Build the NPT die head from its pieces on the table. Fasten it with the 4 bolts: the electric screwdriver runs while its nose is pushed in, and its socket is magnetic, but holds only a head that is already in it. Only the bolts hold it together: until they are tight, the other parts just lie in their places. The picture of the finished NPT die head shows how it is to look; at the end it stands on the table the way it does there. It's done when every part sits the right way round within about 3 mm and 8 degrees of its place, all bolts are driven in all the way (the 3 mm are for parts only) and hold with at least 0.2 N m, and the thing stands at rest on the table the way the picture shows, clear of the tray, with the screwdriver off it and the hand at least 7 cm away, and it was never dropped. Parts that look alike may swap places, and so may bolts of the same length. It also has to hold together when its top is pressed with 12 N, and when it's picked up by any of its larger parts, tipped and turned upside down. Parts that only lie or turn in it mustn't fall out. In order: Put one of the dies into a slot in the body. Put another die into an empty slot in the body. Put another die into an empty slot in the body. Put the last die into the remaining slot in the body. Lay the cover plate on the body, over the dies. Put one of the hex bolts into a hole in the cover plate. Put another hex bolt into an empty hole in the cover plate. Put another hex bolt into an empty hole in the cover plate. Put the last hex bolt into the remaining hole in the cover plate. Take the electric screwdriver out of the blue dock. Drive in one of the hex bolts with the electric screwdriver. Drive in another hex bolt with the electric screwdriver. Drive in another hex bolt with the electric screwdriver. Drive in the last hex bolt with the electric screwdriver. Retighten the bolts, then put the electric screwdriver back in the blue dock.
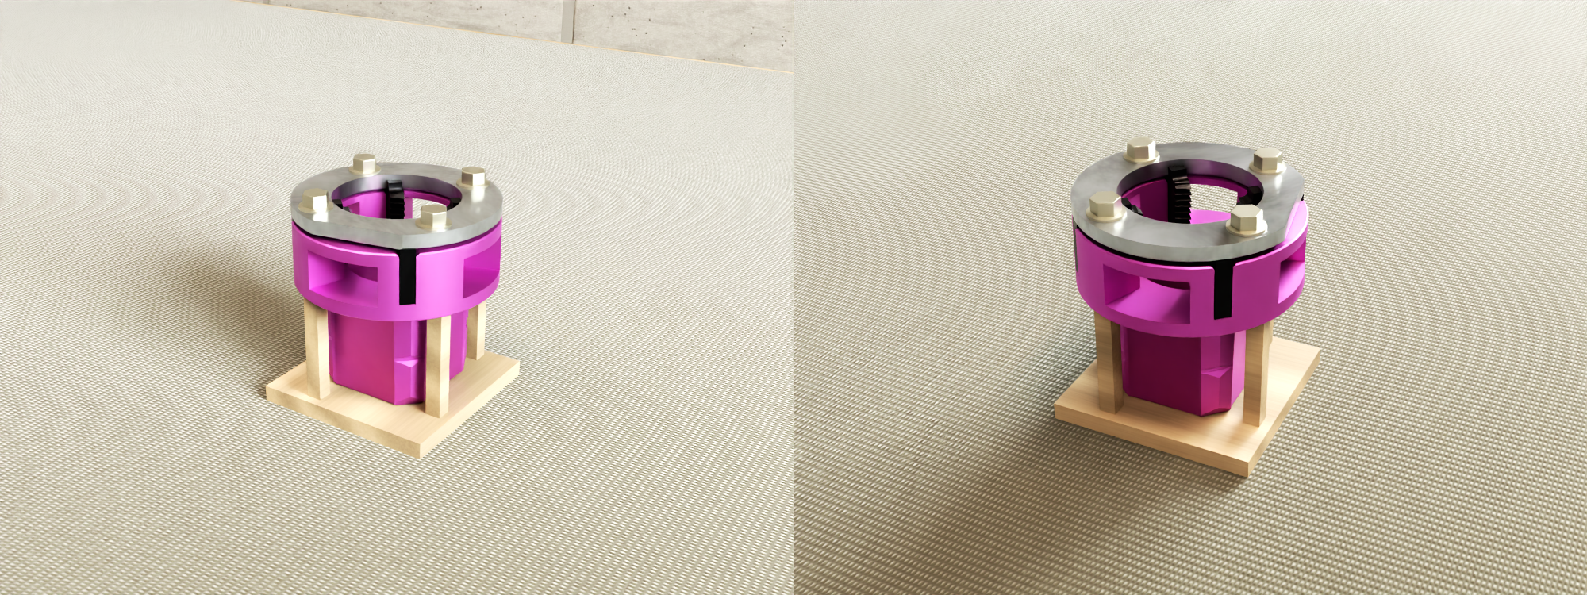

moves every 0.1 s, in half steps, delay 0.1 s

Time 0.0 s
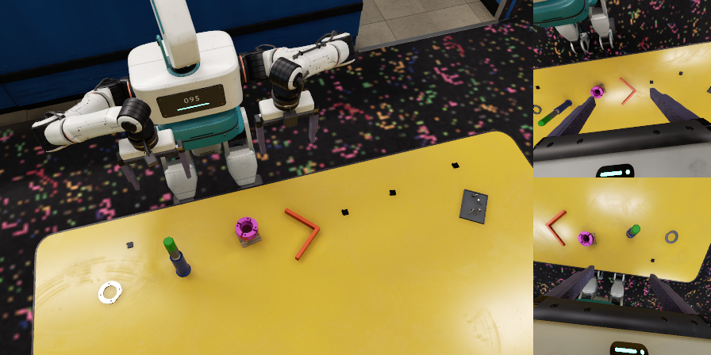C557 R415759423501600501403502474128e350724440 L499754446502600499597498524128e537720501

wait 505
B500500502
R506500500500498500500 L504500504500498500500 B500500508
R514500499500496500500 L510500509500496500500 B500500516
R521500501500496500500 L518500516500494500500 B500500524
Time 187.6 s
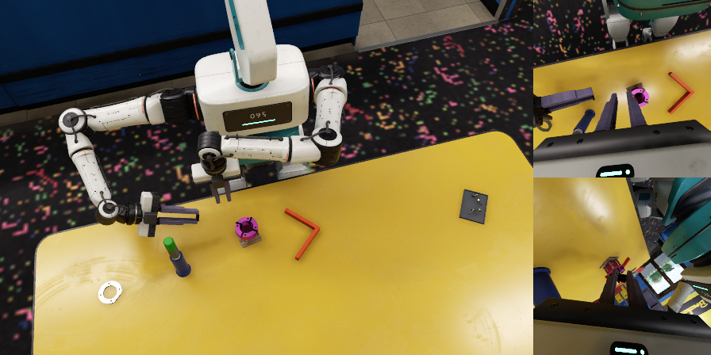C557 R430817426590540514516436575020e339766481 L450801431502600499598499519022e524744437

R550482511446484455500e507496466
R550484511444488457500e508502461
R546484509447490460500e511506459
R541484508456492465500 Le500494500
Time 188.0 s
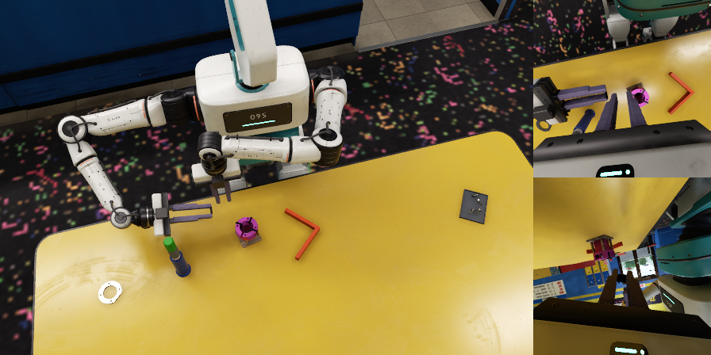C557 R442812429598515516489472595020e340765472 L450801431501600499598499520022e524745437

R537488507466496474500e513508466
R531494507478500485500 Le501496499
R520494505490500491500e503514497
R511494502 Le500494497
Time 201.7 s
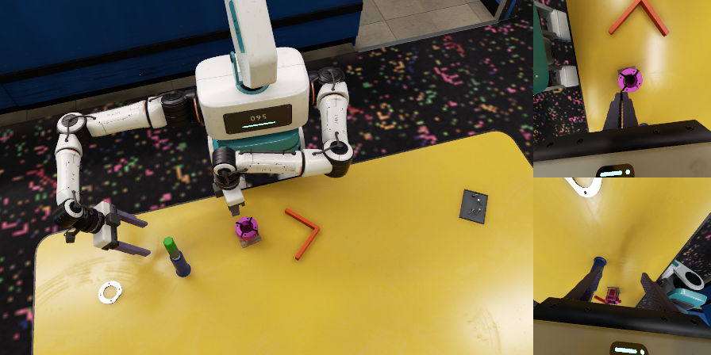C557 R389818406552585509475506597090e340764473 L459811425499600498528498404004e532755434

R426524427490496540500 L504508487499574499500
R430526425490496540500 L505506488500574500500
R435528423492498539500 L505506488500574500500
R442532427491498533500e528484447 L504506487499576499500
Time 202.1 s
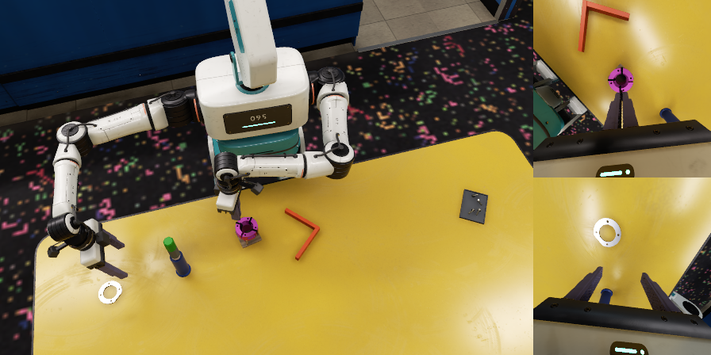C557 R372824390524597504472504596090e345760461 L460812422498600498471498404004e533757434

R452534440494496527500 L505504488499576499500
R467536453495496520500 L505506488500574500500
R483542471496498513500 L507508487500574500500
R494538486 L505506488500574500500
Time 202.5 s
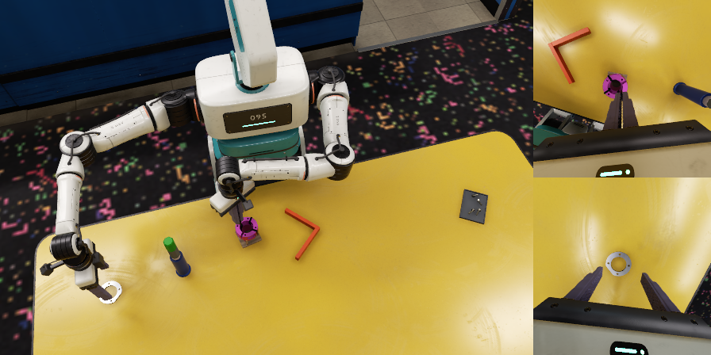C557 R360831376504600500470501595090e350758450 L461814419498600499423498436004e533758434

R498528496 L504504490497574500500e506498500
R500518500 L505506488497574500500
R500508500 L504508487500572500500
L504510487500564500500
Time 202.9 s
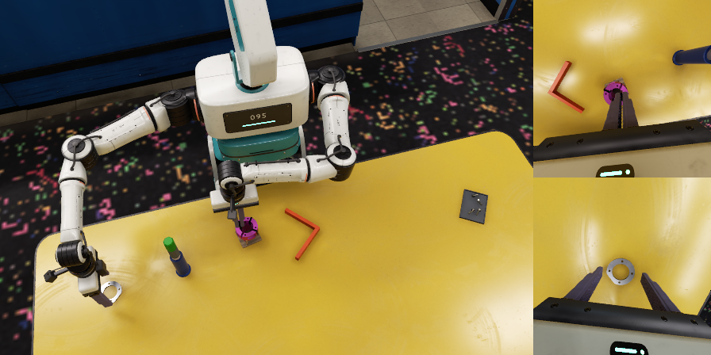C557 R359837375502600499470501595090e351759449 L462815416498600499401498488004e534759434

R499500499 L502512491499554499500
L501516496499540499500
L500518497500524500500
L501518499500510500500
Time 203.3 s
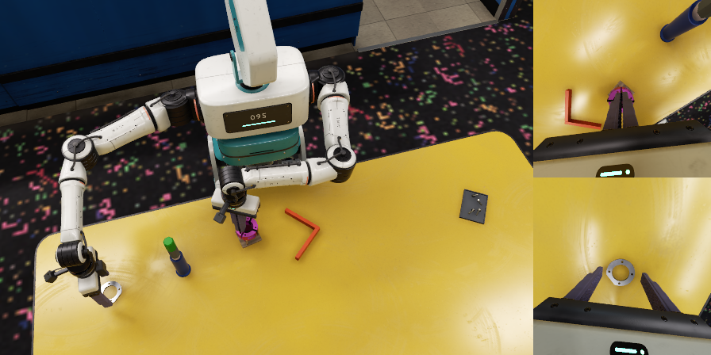C557 R359837375502600499470501595090e351760449 L463818414499600500404499530004e534761434

L503514500
L501510501
hold
L500502500
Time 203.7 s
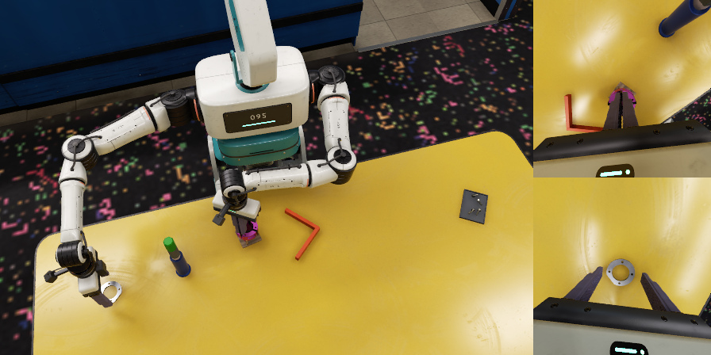C557 R359838375502600499470501595090e351760449 L463821414499600500406499534004e535763434

L500502500
hold
hold
hold
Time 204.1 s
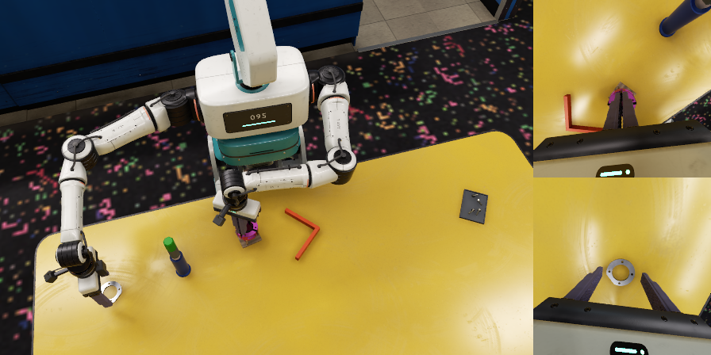C557 R359837375502600499470501595090e351760449 L463821414499600500406499534004e535763434

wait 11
L500500500500502500500
hold
L500502500
hold
L500502500
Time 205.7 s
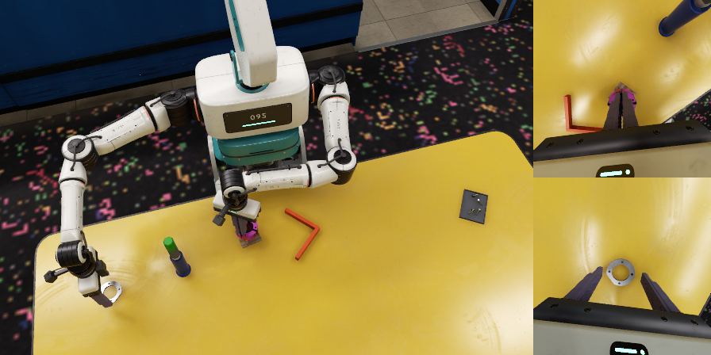C557 R359837375502600499470501595090e351760449 L463822414499600500406499534004e535763434

L500502500
hold
L501502499
hold
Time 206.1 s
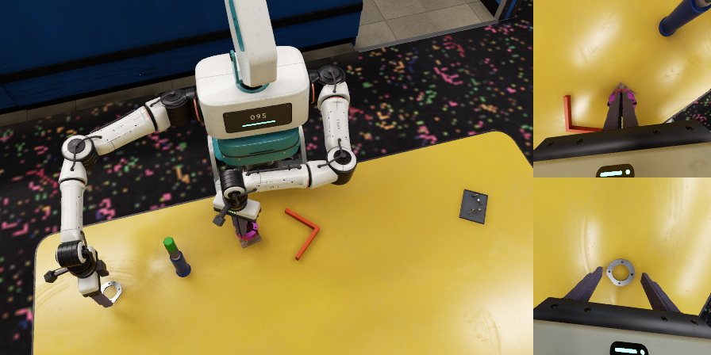C557 R359838375502600499470501595090e351760449 L463822414499600500406499535004e535763434

L501502501
hold
L500502500
L499506499
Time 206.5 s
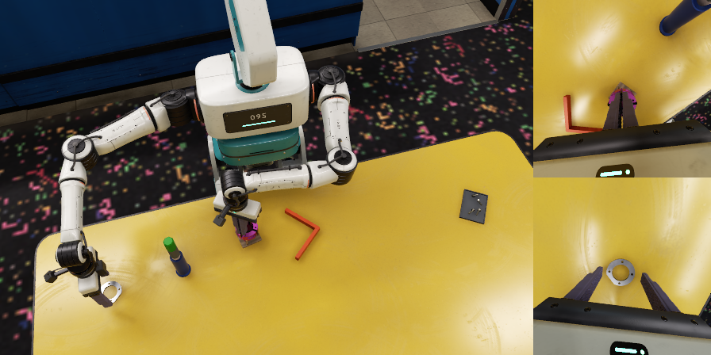C557 R359837375502600499470501595090e351760449 L463822414499600500406499535004e535763434

L499508499
L499508499
L500510500
L500510500
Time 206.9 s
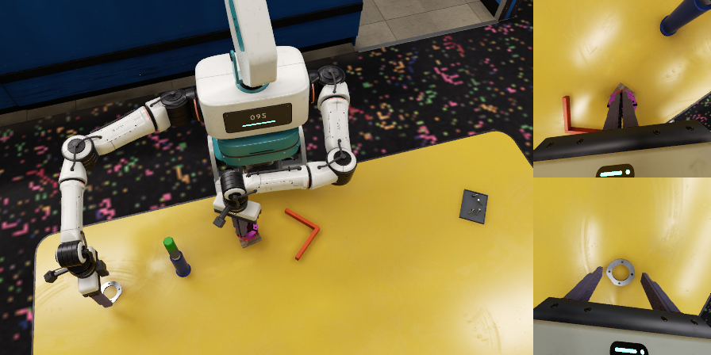C557 R359837375502600499470501595090e351760449 L463824413499600500406499534004e535764434

L500508500
L500506500
hold
hold
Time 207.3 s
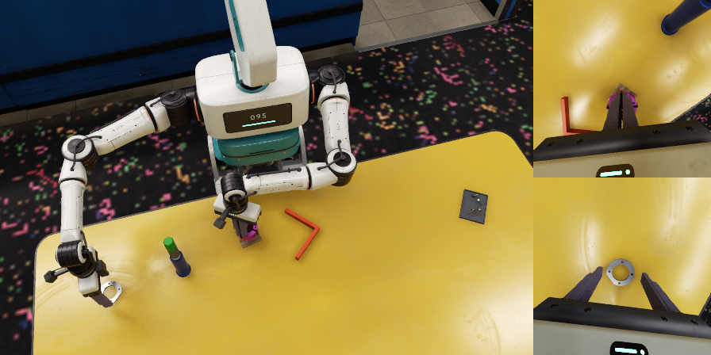C557 R359838375502600499470501595090e351760449 L463826413499600500406499534004e535765434

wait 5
L500500500500500500515
L500500500500500500508
hold
hold
hold
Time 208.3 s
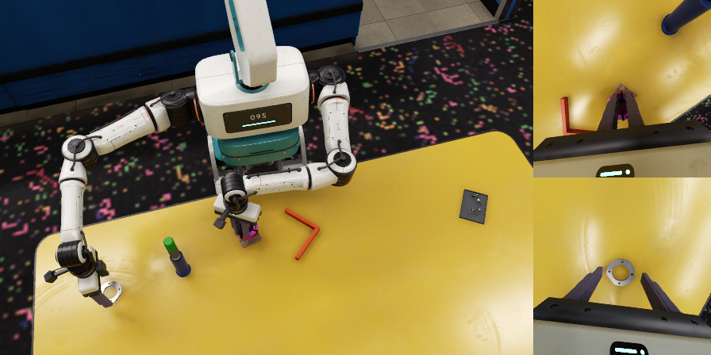C557 R359837375502600499470501595090e351760449 L463826413499600500406499534016e535765434

hold
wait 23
L500496500
L501490501500500500540
L503488503500502500540
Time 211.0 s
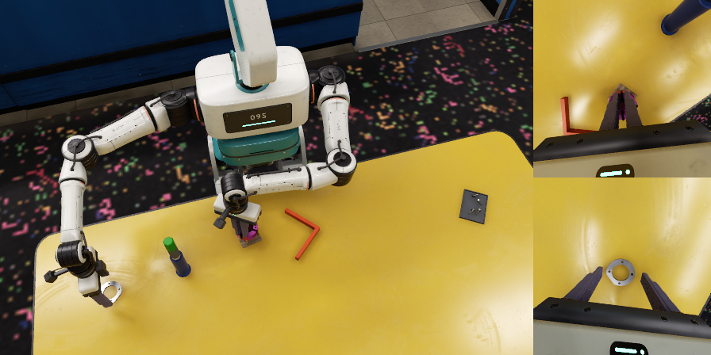C557 R359838375502600499470501595090e351760449 L463825413499600500406499535012e535765434

L505490507500502500540
L505494510500504500540
L506498511500504500540
L508500512503504500539
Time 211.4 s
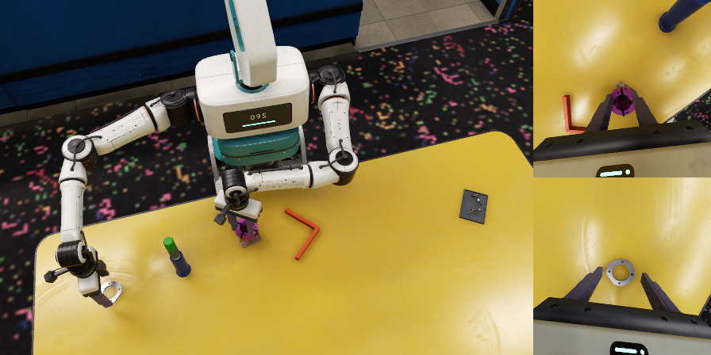C557 R359838375502600499470501595090e351760449 L464823415499600500407499537055e536764434

L509502514503504500500e510496501
Re499502501 L508502515500504500500
L506502514500504500500
L503510508
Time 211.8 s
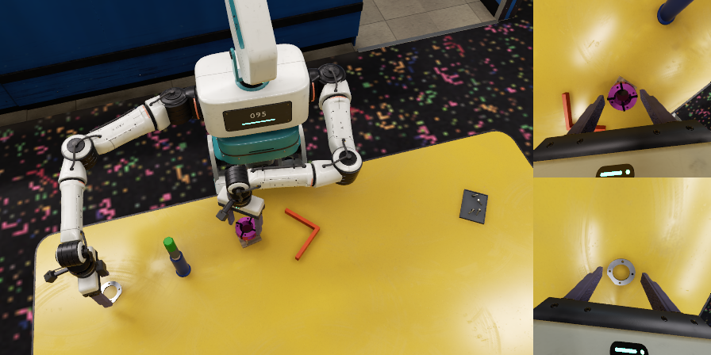C557 R359838375502600499470501595090e351759449 L466824418499600501408499540083e539764434

L502514504
L502524504500502500500
L500530500e500508500
L500528500
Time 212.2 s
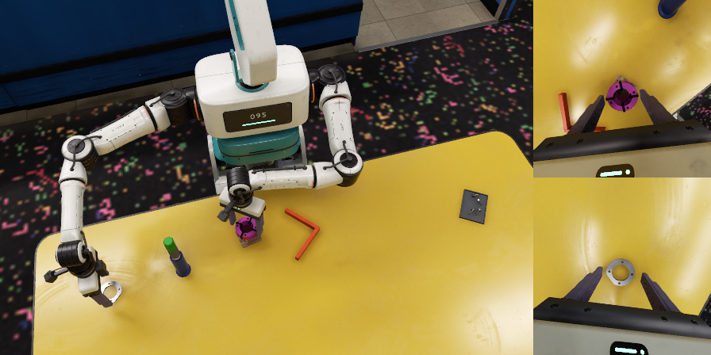C557 R359837375502600499470501595090e351760449 L466828419499600501409499541083e540767434

L501520501
L500514503
L497508500
L493504502
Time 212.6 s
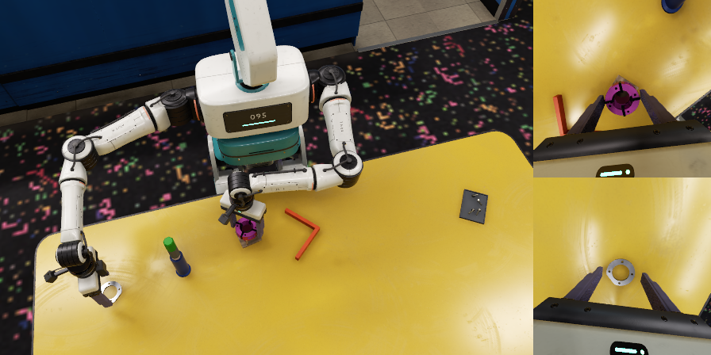C557 R359837375502600499470501595090e351760449 L466832419499600501409498541083e540768434

L492500503
L493500505
L496500502
hold
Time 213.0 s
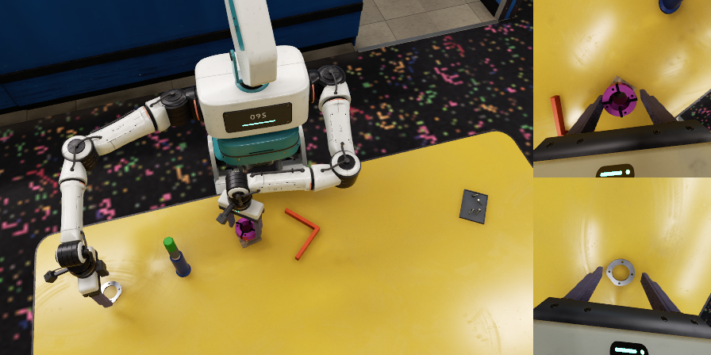C557 R359837375502600499470501595090e351760449 L465832420499600501409499541083e539769434

L500500500
L504500498
L508498497
L511500497
L510500495
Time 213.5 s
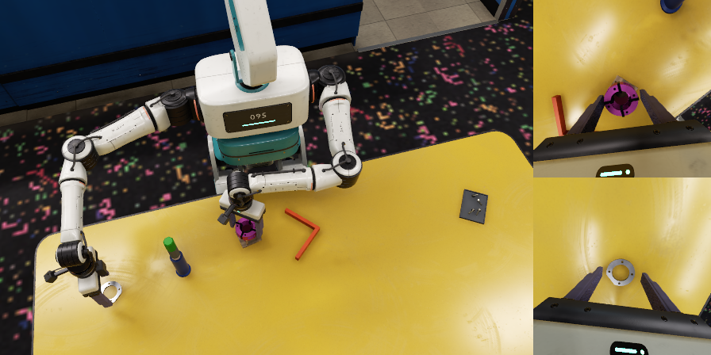C557 R359838375502600499470501595090e351760449 L466832420499600501409498541083e539769434

L507500495
L506500497
L504500498501496499500
L501500499501488499500
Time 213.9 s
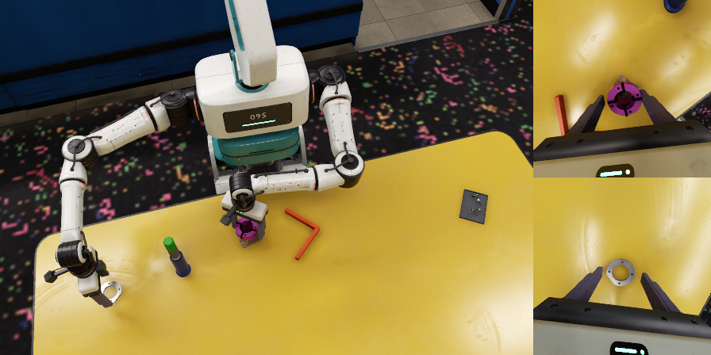C557 R359837375502600499470501595090e351760449 L467832419499600501409498541083e541769434

L500500500500468500500
L500500500500446500500
L499500501500432500500
L497500500500428500500e499498499
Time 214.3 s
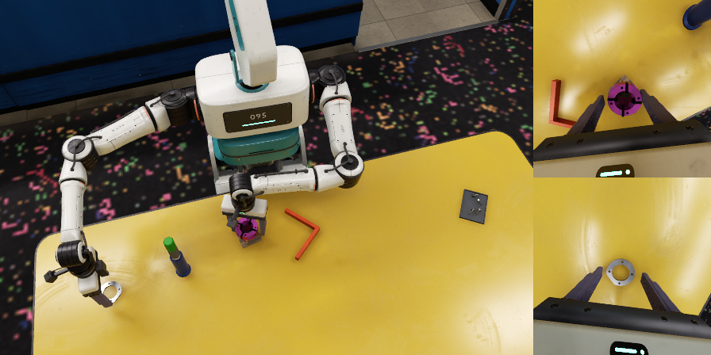C557 R359837375502600499470501595090e351760449 L468832419499600501401498511083e541769434

Re500498500 L496500502500426500500
L496498502500426500500
L496498502500426500500
L497502500500426500500
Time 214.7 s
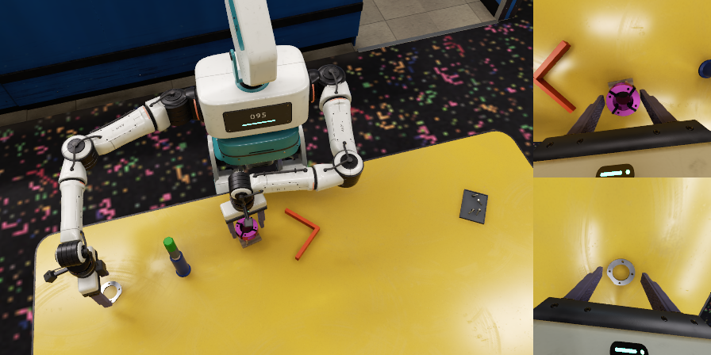C557 R359837375502600499470502595090e351760449 L467832420498600500411498455083e540768434

L497500500500426500500
L497500503500428500500
L499500501500442500500
L499500499501462499500
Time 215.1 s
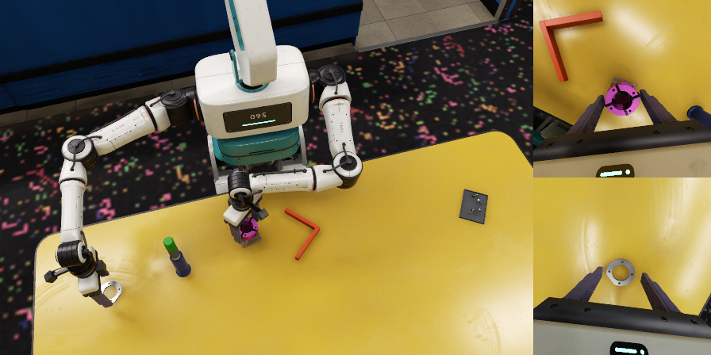C557 R359837375502600499470501595090e351760449 L466832420498600499448498415083e540770434

L497500494501480499500
L495500493
L498500493
L498500493
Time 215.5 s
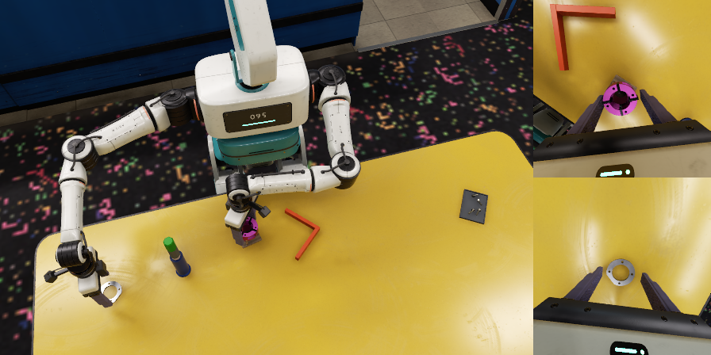C557 R359837375502600499470501595090e351760449 L466832419499600499460499409083e538770434

L500500497
L500500500
L503500503
L506500508
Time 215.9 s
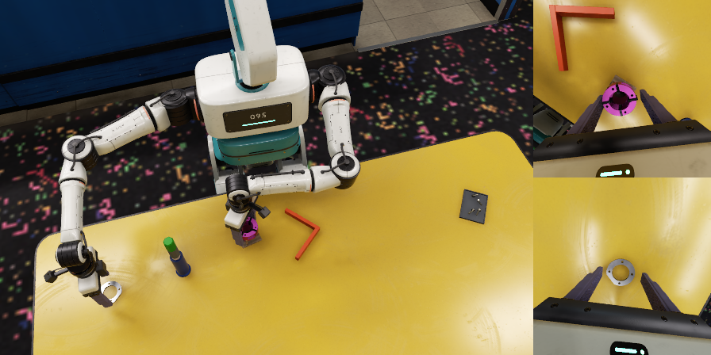C557 R359837375502600499470501595090e351760449 L466832419499600499459499409083e538770434

L506500511
L505500510
L502500507
L503502506
